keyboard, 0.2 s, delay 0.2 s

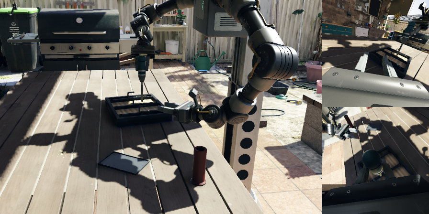R -83 323 1417, -2 64 -77, -100 0 2, 36. L 19 412 1139, -85 2 53, 53 -1 85, 40. Base. Camera 543, 1 34 94, 100 -2 0

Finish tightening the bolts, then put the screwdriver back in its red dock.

R> d6 r2 w2 x10
